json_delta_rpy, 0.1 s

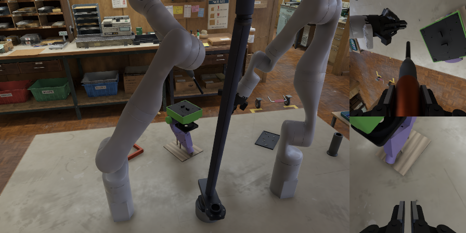R 374 -171 191, 7 47 -88, 91 -39 -13, 8. L 395 24 482, 28 -47 -83, 2 87 -49, 34. Camera -644 199 813, 86 -11 -50, -14 -99 -3

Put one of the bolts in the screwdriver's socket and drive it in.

{"right": {"position": {"x": 0.5, "y": 0.5, "z": -8.9}, "rotation": {"roll": -2.2, "pitch": 1.0, "yaw": -1.5}, "grip": 0.11}, "left": {"position": {"x": 1.4, "y": 12.1, "z": 3.4}, "rotation": {"roll": 0.0, "pitch": 0.2, "yaw": 1.2}, "grip": 0.00}}
